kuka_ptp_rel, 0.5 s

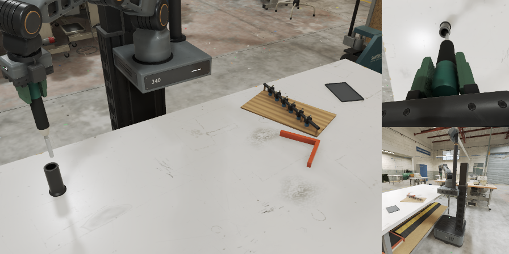R joints 50 54 39 -9 90 -70, 423 -482 314, -16 -5 -99, -34 94 0, 31. Torso joints 525. Base. Camera 1267 -544 732, -71 42 -57, 51 86 -1

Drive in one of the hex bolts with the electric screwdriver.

PTP_REL {A1 -4.15, A2 -16.31, A3 28.22, A4 1.35, A5 -9.69, A6 16.43}
GRIP(0.0)
